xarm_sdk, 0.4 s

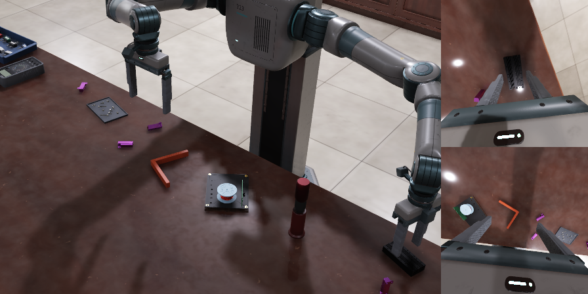R 664 22 269, 0 0 -100, 0 -100 0, 128. L 495 812 56, -1 0 -100, -94 33 0, 65. Base. Camera 1708 1122 1217, -63 -50 -60, -63 77 2
right.set_servo_cartesian([664.1, 21.6, 269.3, 179.8, 0.0, -0.1])
right.set_gripper_position(850)
left.set_servo_cartesian([494.9, 812.5, 56.2, 179.8, -0.3, -109.2])
left.set_gripper_position(430)
base.move(0.0, 0.0, 0.0)

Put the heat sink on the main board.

right.set_servo_cartesian([663.9, 21.2, 268.4, 179.8, 0.1, -0.1])
left.set_servo_cartesian([495.9, 813.4, 46.4, 179.9, 0.1, -109.2])
